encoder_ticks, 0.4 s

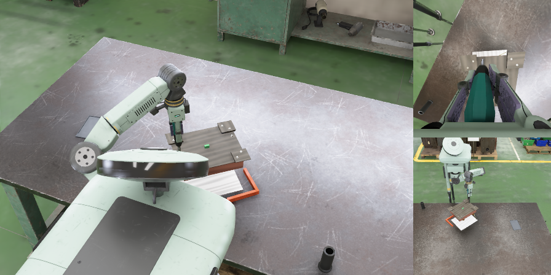R joints -83 113 63 103 60 108 -156, 603 174 317, 1 -2 -100, 81 58 -1, 27. Torso joints 616. Base. Camera -468 -399 1448, 67 29 -69, 39 -92 -1
1103,3333,2764,3216,2727,3279,275,27,616,0,0,2048

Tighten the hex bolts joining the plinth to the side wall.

1104,3335,2769,3216,2728,3281,272,0,616,0,0,2048
